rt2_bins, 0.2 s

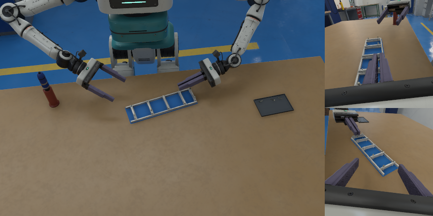R 391 -93 853, 33 84 -42, 93 -36 0, 109. L 361 188 821, 30 -92 -26, -95 -32 3, 6. Base. Camera 1350 150 1920, -62 -3 -78, 1 100 -5

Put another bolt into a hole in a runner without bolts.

0 128 128 128 128 128 128 37 128 127 122 127 128 128 255 128 128 128
